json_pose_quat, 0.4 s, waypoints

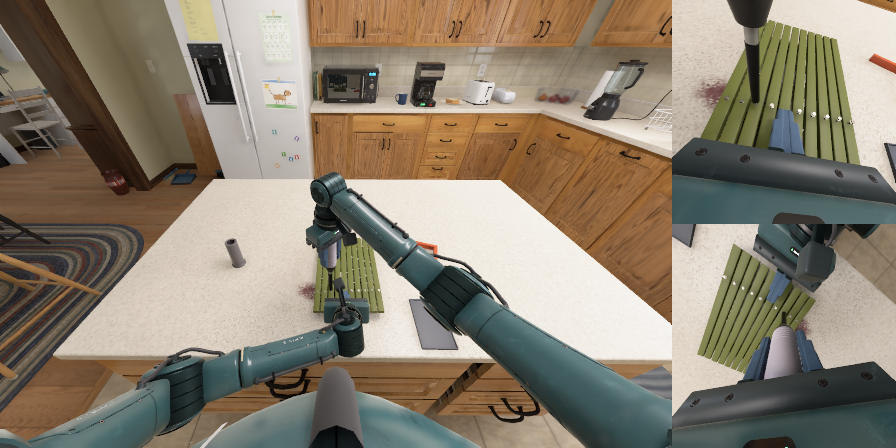R 523 16 188, 0 0 -100, -71 71 0, 34. L 500 -26 50, 83 0 -56, 0 -100 0, 0. Base. Head 0 39. Camera 114 0 634, 78 0 -63, 0 -100 0
{"right": {"position": [0.523, 0.016, 0.188], "rotation": [0.002, 0.382, -0.924, 0.000], "gripper": 0.034}, "left": {"position": [0.500, -0.026, 0.050], "rotation": [0.001, 0.884, -0.002, 0.468], "gripper": 0.000}, "base": [0.000, 0.000, 0.000], "head": [0.001, 0.679]}

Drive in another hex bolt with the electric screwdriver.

{"right": {"position": [0.523, 0.016, 0.185], "rotation": [0.001, 0.350, -0.937, 0.000], "gripper": 0.000}, "left": {"position": [0.499, -0.024, 0.045], "rotation": [-0.001, 0.887, -0.002, 0.461]}, "head": [-0.001, 0.679]}
